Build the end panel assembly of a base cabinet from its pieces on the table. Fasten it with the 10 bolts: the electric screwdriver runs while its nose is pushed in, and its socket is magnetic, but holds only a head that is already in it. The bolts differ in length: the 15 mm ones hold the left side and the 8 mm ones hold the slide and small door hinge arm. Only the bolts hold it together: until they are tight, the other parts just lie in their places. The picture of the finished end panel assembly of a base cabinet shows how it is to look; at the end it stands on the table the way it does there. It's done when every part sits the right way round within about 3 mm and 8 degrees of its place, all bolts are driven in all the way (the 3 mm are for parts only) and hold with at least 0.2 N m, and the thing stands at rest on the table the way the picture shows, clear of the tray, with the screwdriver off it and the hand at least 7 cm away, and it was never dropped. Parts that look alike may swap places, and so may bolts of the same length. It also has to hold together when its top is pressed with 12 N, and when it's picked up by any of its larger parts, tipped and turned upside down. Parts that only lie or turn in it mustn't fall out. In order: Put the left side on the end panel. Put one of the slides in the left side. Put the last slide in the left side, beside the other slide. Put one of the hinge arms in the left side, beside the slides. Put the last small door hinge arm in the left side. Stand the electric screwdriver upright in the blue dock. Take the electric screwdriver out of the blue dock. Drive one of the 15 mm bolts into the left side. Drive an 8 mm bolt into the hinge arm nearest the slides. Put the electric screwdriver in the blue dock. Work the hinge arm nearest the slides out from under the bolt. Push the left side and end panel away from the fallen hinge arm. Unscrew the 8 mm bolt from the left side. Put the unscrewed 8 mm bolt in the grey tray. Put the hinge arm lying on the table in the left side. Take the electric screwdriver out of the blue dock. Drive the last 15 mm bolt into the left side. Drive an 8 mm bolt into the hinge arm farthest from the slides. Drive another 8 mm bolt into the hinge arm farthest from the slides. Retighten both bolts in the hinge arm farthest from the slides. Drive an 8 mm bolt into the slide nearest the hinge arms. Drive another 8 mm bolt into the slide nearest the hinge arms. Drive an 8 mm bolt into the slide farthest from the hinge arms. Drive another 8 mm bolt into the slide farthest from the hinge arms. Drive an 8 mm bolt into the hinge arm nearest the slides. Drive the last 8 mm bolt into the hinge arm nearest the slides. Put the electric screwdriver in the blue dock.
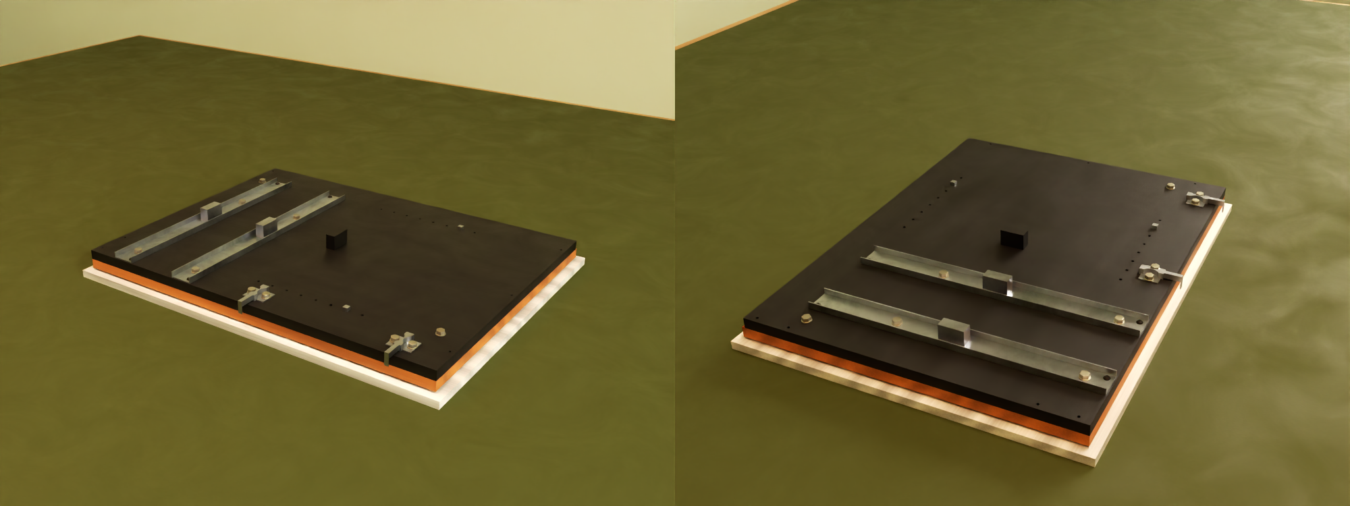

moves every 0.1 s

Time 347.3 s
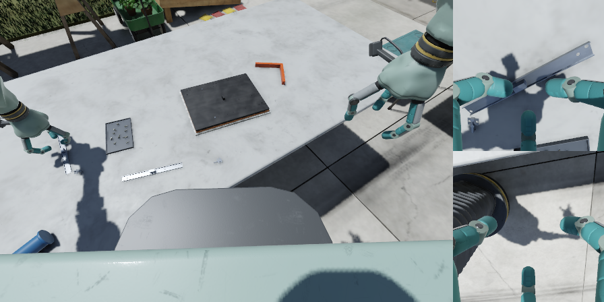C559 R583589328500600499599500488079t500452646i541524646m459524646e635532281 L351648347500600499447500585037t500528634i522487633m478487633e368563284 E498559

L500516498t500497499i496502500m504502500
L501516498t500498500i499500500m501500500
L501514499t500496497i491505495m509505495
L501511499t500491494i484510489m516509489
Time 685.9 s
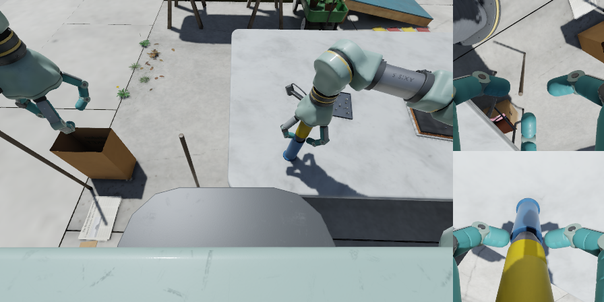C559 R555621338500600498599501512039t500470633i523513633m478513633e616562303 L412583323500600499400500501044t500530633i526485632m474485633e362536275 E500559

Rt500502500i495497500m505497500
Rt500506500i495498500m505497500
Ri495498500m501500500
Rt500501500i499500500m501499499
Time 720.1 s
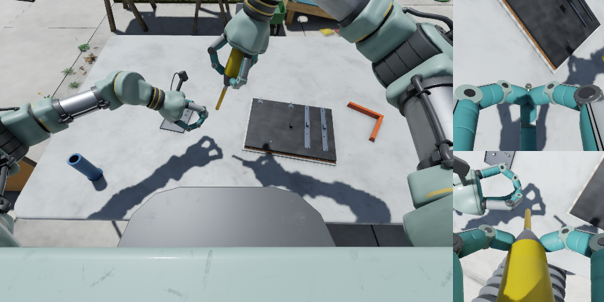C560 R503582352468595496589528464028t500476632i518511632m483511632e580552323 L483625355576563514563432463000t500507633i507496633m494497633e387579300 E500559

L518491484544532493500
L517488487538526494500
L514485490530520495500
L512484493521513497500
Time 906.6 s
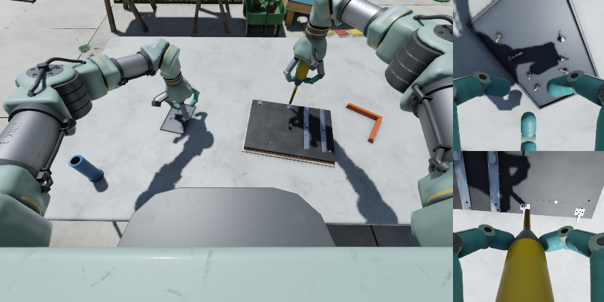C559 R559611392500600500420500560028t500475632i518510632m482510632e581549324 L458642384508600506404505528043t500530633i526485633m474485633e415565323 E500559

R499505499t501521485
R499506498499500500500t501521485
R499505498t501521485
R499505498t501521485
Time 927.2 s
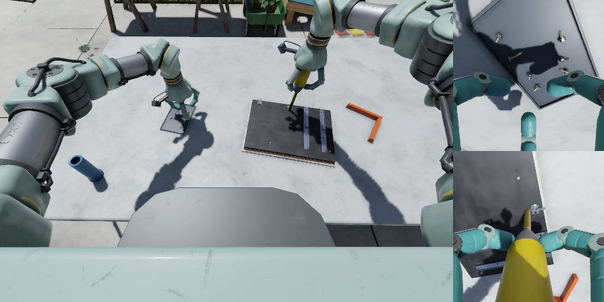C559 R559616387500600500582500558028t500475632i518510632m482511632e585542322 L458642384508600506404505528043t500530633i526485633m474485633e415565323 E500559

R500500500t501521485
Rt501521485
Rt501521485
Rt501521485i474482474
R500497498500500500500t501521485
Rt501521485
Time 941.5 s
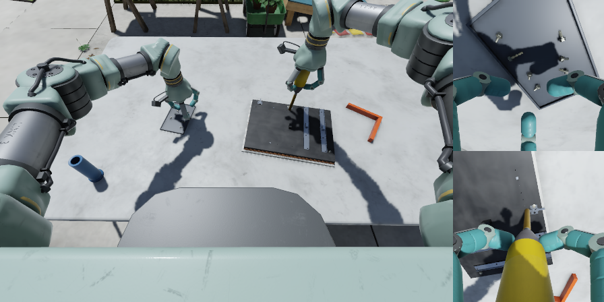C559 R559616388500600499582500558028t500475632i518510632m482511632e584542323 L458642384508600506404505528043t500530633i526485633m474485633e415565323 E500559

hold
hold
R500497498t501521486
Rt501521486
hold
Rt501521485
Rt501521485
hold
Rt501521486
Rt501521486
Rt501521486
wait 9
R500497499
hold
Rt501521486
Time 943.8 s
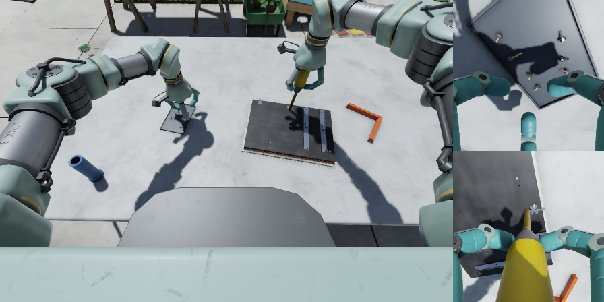C559 R559616388500600499582500558028t500475632i518510632m482510632e584542323 L458642384508600506404505528043t500530633i526485633m474485633e415565323 E500559

Rt501521486
Rt501521486
Rt501521486
Rt501521486
Rt501521486
Rt501521486
Rt501521486
Rt501521486
R499497497t501521486
R499494497t501521486
R500489497t501521486
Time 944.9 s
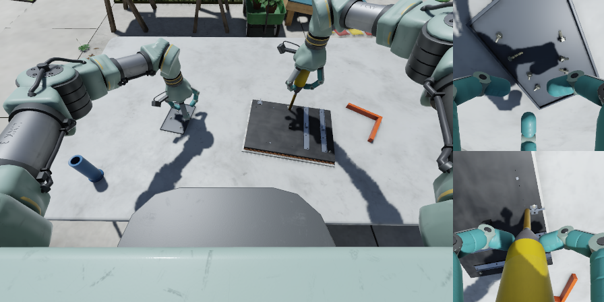C559 R559615388500600499582500558028t500475632i518510632m483511632e584542323 L458642384508600506404505528043t500530633i526485633m474485633e415565323 E500559

R500485497t501521485
R500483497t501521485
R499485497
R499489497
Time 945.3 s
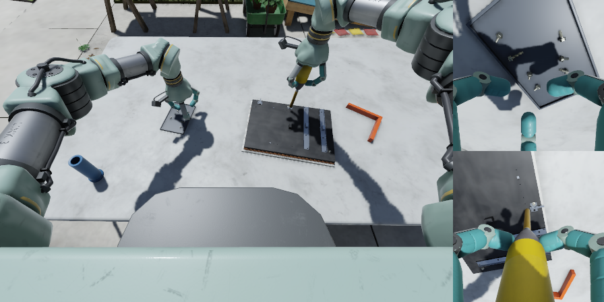C559 R559612388500600500582500558028t500475632i518510632m483511632e585540323 L458642384508600506404505528043t500530633i526485633m474485633e415565323 E500559

hold
hold
hold
R500497498
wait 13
Rt501521486
Rt501521486
hold
hold
R499497500500502500500
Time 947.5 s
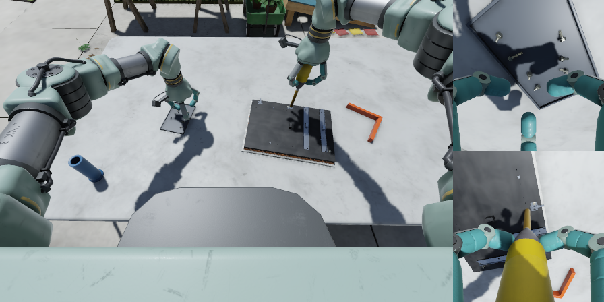C559 R559611388500600499582500558028t500475632i518510632m483511632e585539322 L458642384508600506404505528043t500530633i526485633m474485633e415565323 E500559

R499497503500508500500
R498496506500513500500
R498496509501517501500
R497496509501517501500
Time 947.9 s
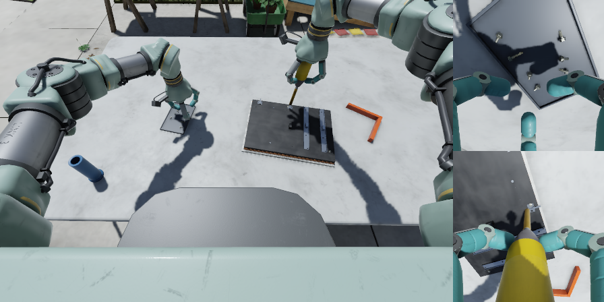C559 R559610390500600500588500547028t500475632i518510632m483511632e582540323 L458642384508600506404505528043t500530633i526485633m474485633e415565323 E500559

hold
R499497502500507500500
Rt501521486
hold
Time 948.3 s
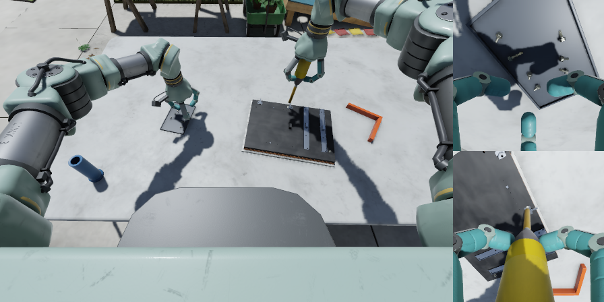C559 R562612391500600500592500540028t500475632i518510632m483511632e583542324 L461643384508600506404505528043t500530633i526485633m474485633e419566322 E500559

hold
R500498497
hold
Rt501521486
Rt501521486
Rt501521486
Rt501521486
Rt501521486
Rt501521486
Rt501521486
Rt501521486
Rt501521486
Rt501521486
Rt501521486
Rt501521486
Rt501521486
Rt501521486
Rt501521486
Rt501521486
Rt501521486
Rt501521486
Rt501521486
Rt501521486
Rt501521486
Rt501521486
Rt501521486
Rt501521486
Rt501521486
Rt501521486
Rt501521486
Rt501521486
Rt501521486
Rt501521486
Rt501521486
Rt501521486
Rt501521486
Rt501521486
Rt501521486
Rt501521486
Rt501521486
Rt501521486
R500499497t501521486
R501501496t501521486
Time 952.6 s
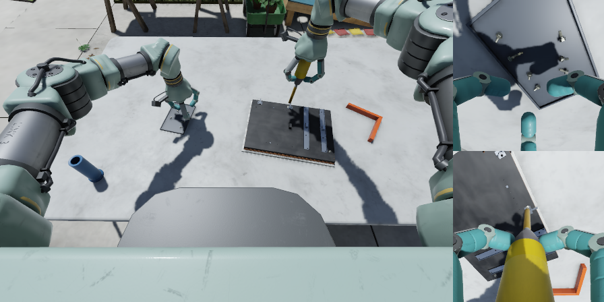C559 R562612391500600500592500540028t500475632i518510632m483511632e583542324 L461643384508600506404505528043t500530633i526485633m474485633e419566322 E500559

R501503495t501521486
R502504494t501521486
R502504494t501521486
R502504494t501521486
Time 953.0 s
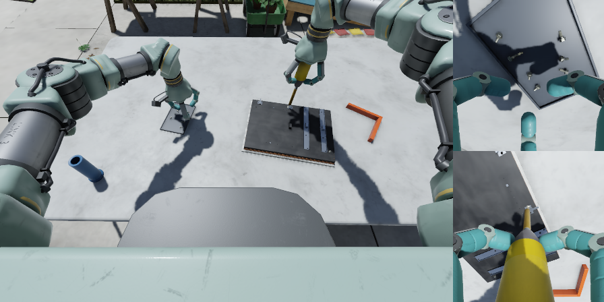C559 R562613390500600500592500540028t500475632i518510632m483511632e585542324 L461643384508600506404506528043t500530633i526485633m474485633e419566322 E500559

R502504495t501521486
R502505495t501521486
R502505495t501521486
R502504495t501521486
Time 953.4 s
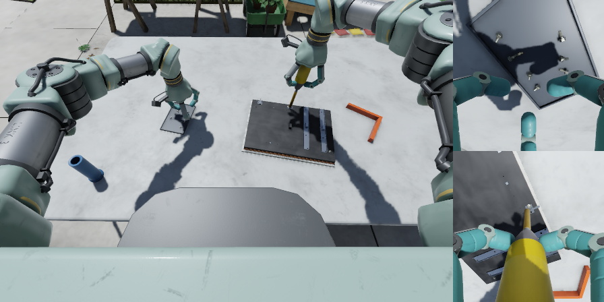C559 R560615390500600500592500539028t500475632i518510632m483511632e583542323 L458642384508600506404505528043t500530633i526485633m474485633e415565323 E500559

R501504496t501521486
R500503497t501521486
R499503497t501521486
R500497498t501521486
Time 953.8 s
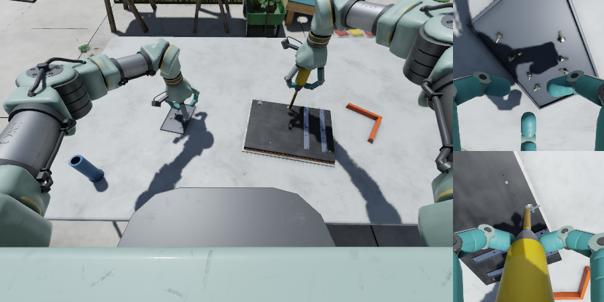C559 R560615390500600500592500539028t500475632i518510632m483511632e584543323 L458642384508600506404505528043t500530633i526485633m474485633e416565323 E500559

Rt501521486i474482475
Rt501521486
Rt501521486
Rt501521486i474482474
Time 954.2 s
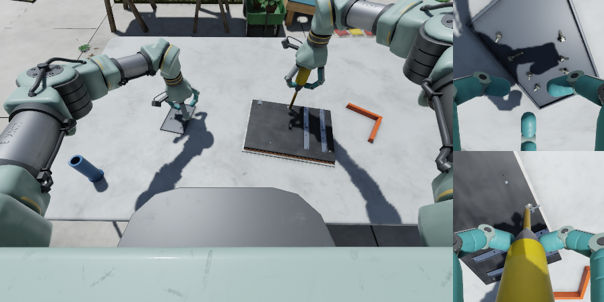C559 R560615390500600500592500539028t500475632i518510632m483511632e583543323 L458642384508600506404506529043t500530633i526485633m474485633e416565323 E500559

Rt501521486
Rt501521486
Rt501521486
R499498498501503500500t501521486
R499499497501513500500t501521486
R499500497500526500500t501521486
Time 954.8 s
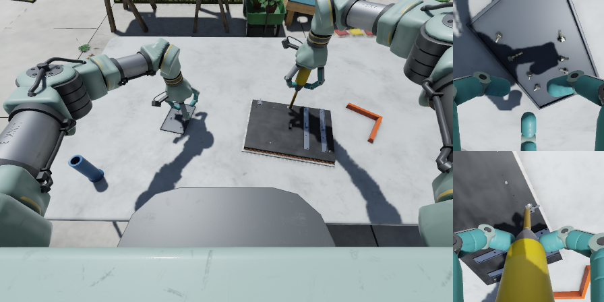C559 R560615390500600500592500538028t500475632i518510632m483511632e584542323 L458642384508600506404505528043t500530633i526485633m474485633e415565323 E500559

R499500497500544500500t501521486
R499501497500552500500t501521486
R499501497500542500500t501521486i474482475
R500502498500519500500t501521486
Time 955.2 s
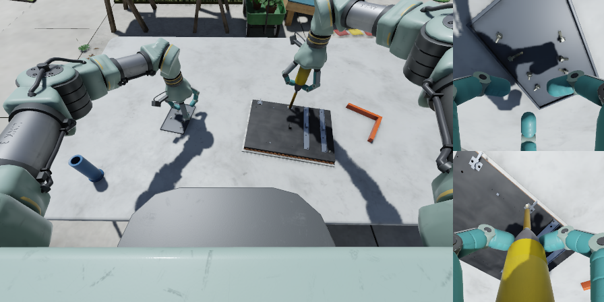C559 R560615390500600500600500498028t500475632i518510632m483511632e584543323 L458642384508600506404505528043t500530633i526485633m474485633e416565323 E500559

R500501498500485500500t501521486
R501501499500458500500t501521486
R500501499500439500500t501521486i474482474
R500501499500430500500t501521486
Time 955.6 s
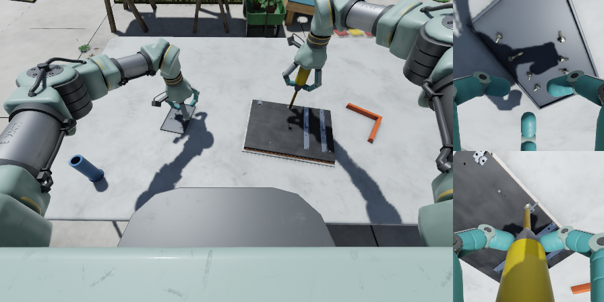C559 R560615390500600500599500517028t500475632i518510632m482511632e584543323 L458642384508600506404506529043t500530633i526485633m474485633e416565323 E500559

R500501499500426500500t501521486
R500501499500430499500t501521486
R500501499500445500500t501521486
R499501498500465500500t501521486
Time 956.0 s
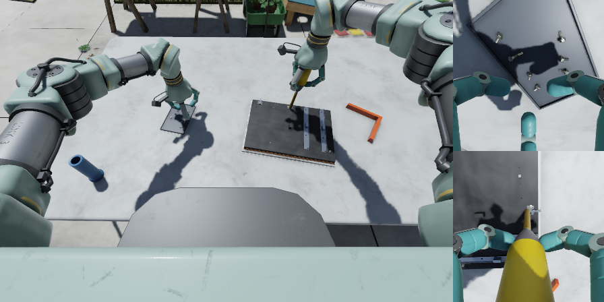C559 R560616390500600500564500577028t500475632i518510632m482510632e583542324 L458642384508600506404506528043t500530633i526485633m474485633e416565323 E500559

R500501498500492500500t501521486
R500501497500514500500t501521486
R500501497500529500500t501521486
R500501497500536500500t501521486i474482475
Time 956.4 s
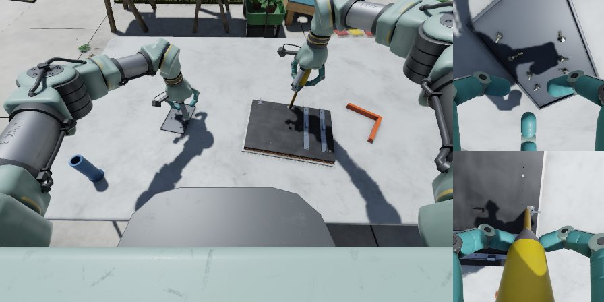C559 R560616390499600500565500576028t500475632i518510632m483511632e583542324 L458642384508600506404506528043t500530633i526485633m474485633e416565323 E500559

R500501497500539500500t501521486
R500501496500539500500t501521486
R500501496500540500500t501521486
R500502496500538500500t501521486
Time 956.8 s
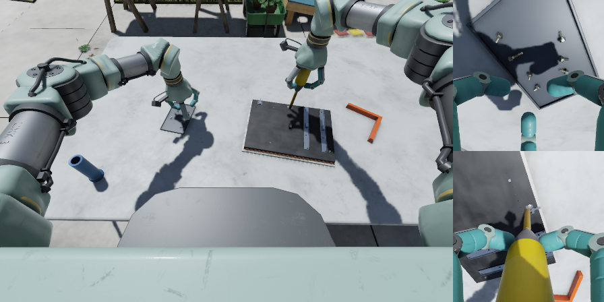C559 R560616390500600501587500549028t500475632i518510632m483511632e584542323 L458642384508600506404506528043t500530633i526485633m474485633e416565323 E500559

R500502497499533500500t501521486
R500502497499526500500t501521486
Rt501521486
Rt501521486
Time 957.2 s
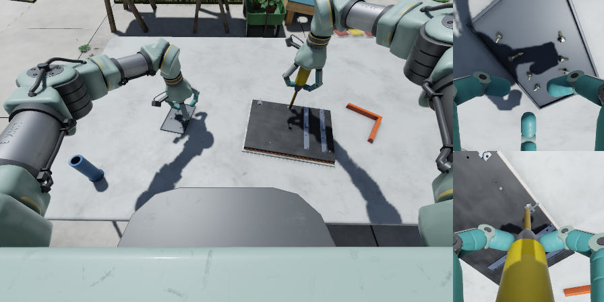C559 R560616390500600500599500515028t500475632i518510632m483511632e584543323 L458642384508600506404506528043t500530633i526485633m474485633e416565323 E500559

R499501498500503500500t501521486
Rt501521486
Rt501521486
Rt501521486
Rt501521486
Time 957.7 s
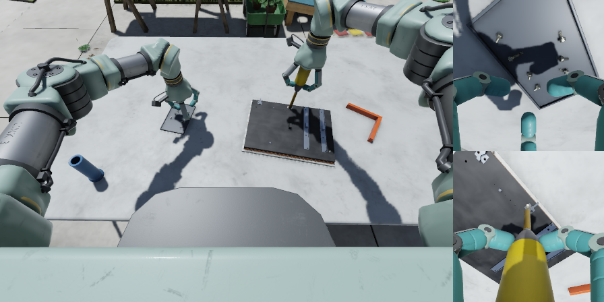C559 R560616390500600500599500512028t500475632i518510632m483511632e584543323 L458642384508600506404505528043t500530633i526485633m474485633e416565323 E500559

Rt501521486
R500501497500500500500t501521486
R500501498500503500500t501521486
R500501498500508500500t501521486
R500501498500519500500t501521486
R500501497499528500500t501521486
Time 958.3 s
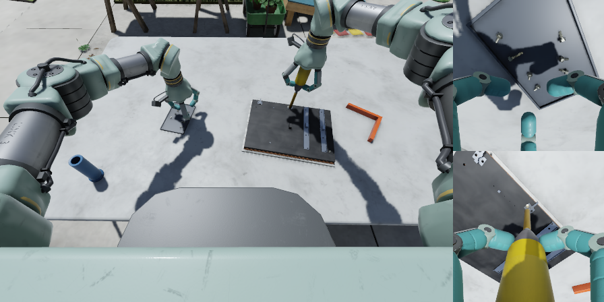C559 R560616390500600500600500505028t500475632i518510632m483511632e584543323 L458642384508600506404506528043t500530633i526485633m474485633e416565323 E500559

R500501497499525500500t501521486
R499501498500511500500t501521486
R500501498500484500500t501521486
R500501498500458500500t501521486
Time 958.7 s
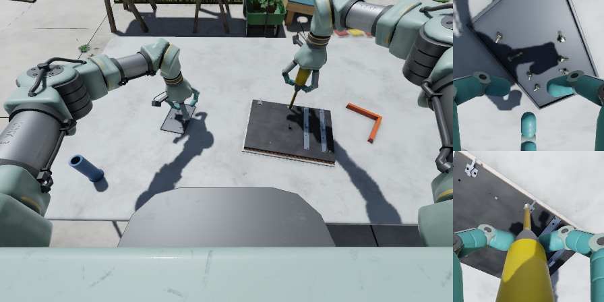C559 R560616390500600500599500486028t500475632i518510632m483511632e584543323 L458642384508600506404506528043t500530633i526485633m474485633e416565323 E500559

R500501499500440500500t501521486
R500501499500430500500t501521486
R500501499500427500500t501521486
R500501499500429500500t501521486
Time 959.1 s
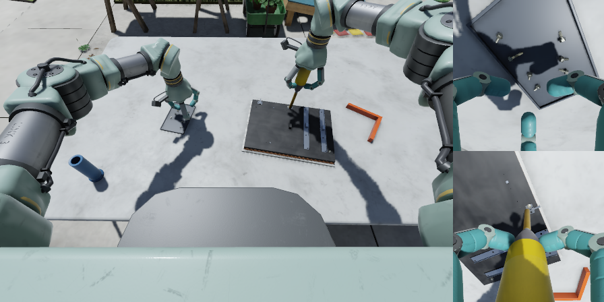C559 R560616390500600500587500550028t500475632i518510632m482511632e583542324 L458642384508600506404506529043t500530633i526485633m474485633e416565323 E500559

R500501499500443500500t501521486
R500501498500462500500t501521486
R500502498500490500500
R500502498500512500500
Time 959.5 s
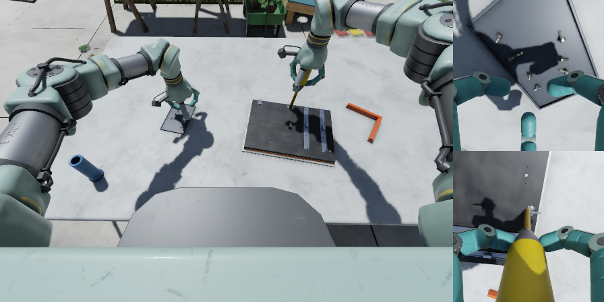C559 R560616390499600500555500584028t500475632i518510632m483511632e583542324 L458642384508600506404506528043t500530633i526485633m474485633e416565323 E500559

R500502497500528500500
R500501497500535500500
R500501497499538499500
R500501497499539499500
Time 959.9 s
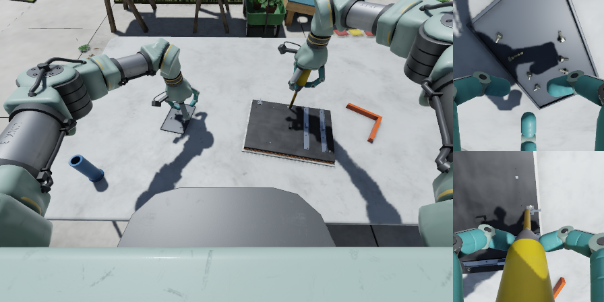C559 R560616390500600500578500563028t500475632i518510632m483511632e583542324 L458642385508600506404506528043t500530633i526485633m474485633e416565323 E500559

R499502497499540500500
R499502497500539500500
R499502497500534500500t501521486
R499502497500527500500
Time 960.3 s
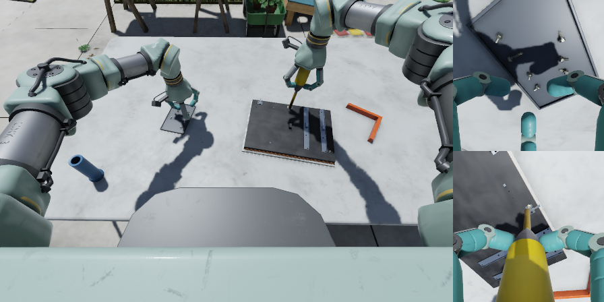C559 R560616390500600500596500527028t500475632i518510632m483511632e583543324 L458642384508600506404506528043t500530633i526485633m474485633e416565323 E500559

R500502497500517500500t501521486
Rt501521486
Rt501521486
Rt501521486
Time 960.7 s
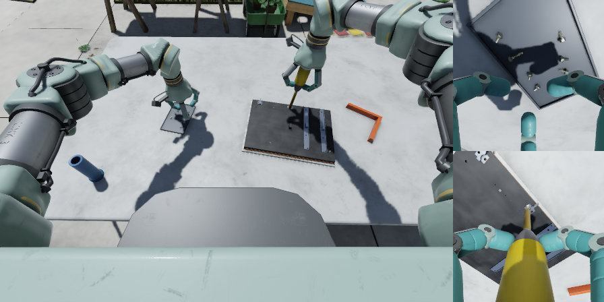C559 R560616390500600500599500512028t500475632i518510632m483511632e584543324 L458642384508600506404506529043t500530633i526485633m474485633e416565323 E500559

Rt501521486
hold
Rt501521486
hold
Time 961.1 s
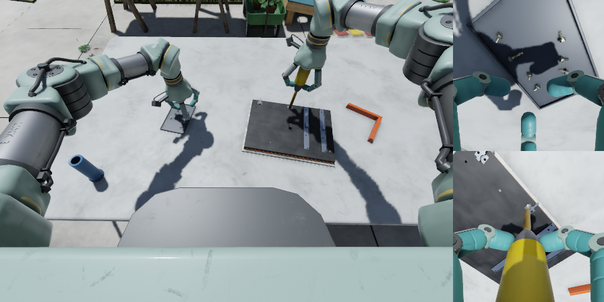C559 R560616390500600500599500512028t500475631i518510632m483511632e584543324 L458642385508600506404506528043t500530633i526485633m474485633e416565323 E500559

Ri474483475
Rt501521486
hold
R500500498500497500500
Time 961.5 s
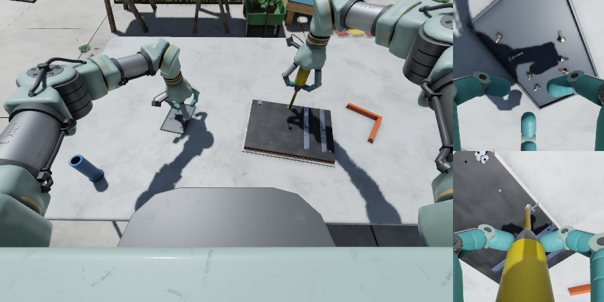C559 R560616390500600500599500512028t500475631i518510632m483511632e584543324 L458642384508600506404506528043t500530633i526485633m474485633e416565323 E500559

R500497498499493500500
R501493498499486500500
R501489498499481500500
R501487498500479500500
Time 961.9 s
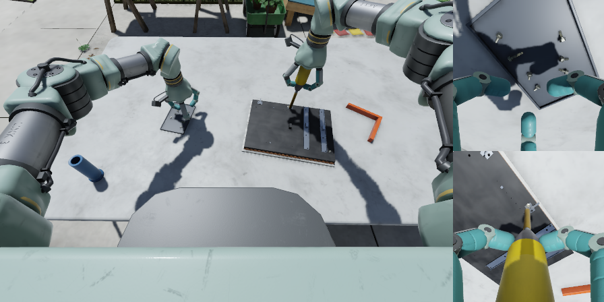C559 R560615390500600499598500522028t500475632i518510632m483511632e583542324 L458642384508600506404506529043t500530633i526485633m474485633e416565323 E500559

R500485498500481500500t501521486
R500488497500486500500t501521486
Rt501521486
Rt501521486
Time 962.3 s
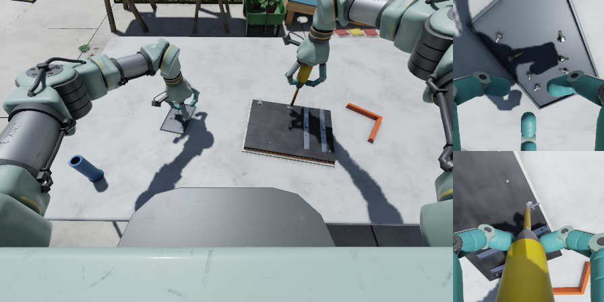C559 R560612389500600499592500538028t500475632i518510632m483511632e583540323 L458642384508600506404505528043t500530633i526485633m474485633e415565323 E500559

Rt501521486
Rt501521486
Rt501521486
Rt501521486
Rt501521486
Rt501521486
Rt501521486
Rt501521486
Rt501521486
Rt501521486
Rt501521486
Rt501521486
Rt501521486
Rt501521486
Rt501521486i474482474
Rt501521486
hold
Ri474483475
hold
hold
Rt501521486i474482474
hold
hold
Ri474483475
hold
hold
Ri474482474
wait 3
Rt501521487
Rt501521487
hold
Rt501521486
Rt501521486
Rt501521486
Rt501521486
Rt501521486
Rt501521486
Rt501521486
Rt501521486
Rt501521486
Rt501521486
R499500499t501521486
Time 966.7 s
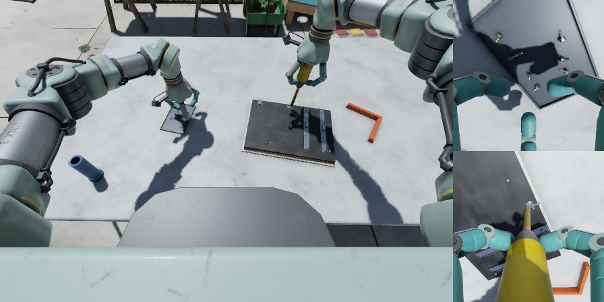C559 R564613389500600499592500539028t500475632i518510632m483510632e587541323 L461643384508600506404505528043t500530633i526485633m474485633e419566322 E500559

R498502500t501521486
R497504501t501521486
R497504501t501521486
R497504501t501521486
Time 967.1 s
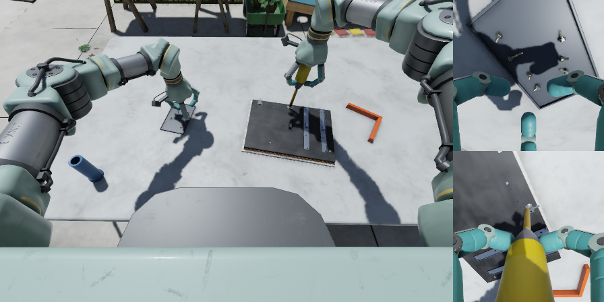C559 R563615390500600499592500539028t500475632i518510632m483510632e585542323 L461643384508600506404505528043t500530633i526485633m474485633e419566322 E500559

R498505501t501521486
R497505501t501521486
R498505501t501521486
R498504500t501521486
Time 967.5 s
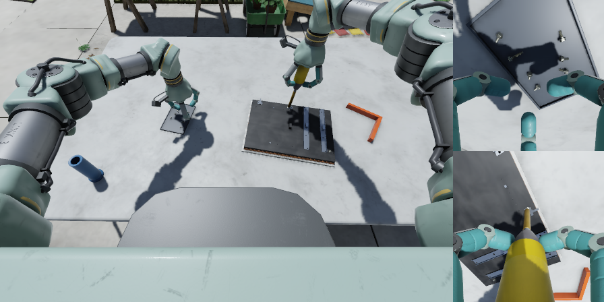C559 R559615391500600499592500539028t500475632i518510632m482510632e580543324 L458642384508600506404505528043t500530633i526485633m474485633e415565323 E500559

R500497496
hold
Rt501521486
Rt501521486
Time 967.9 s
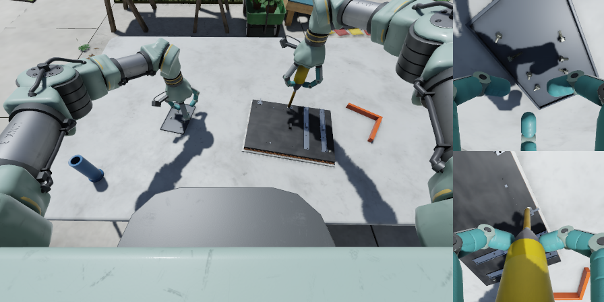C559 R559615391500600499592500539028t500475632i518510632m483510632e581543324 L458642384508600506404506528043t500530633i526485633m474485633e416565323 E500559

Rt501521486
Rt501521486
Rt501521486
Rt501521486
R500498498500502500500t501521486
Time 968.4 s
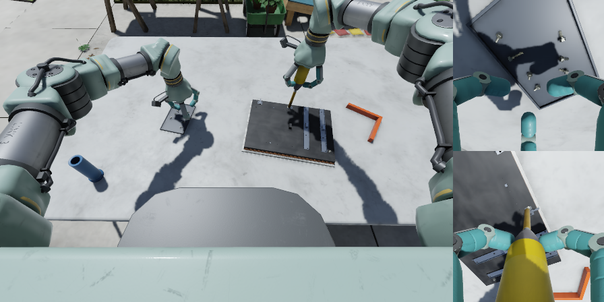C559 R559615391500600499592500539028t500475632i518510632m483510632e581542324 L458642384508600506404505528043t500530633i526485633m474485633e415565323 E500559

R499499499500511500500t501521486
R498500499500523500500t501521486
R498501499500540500500
R498502498500552499500m522486482
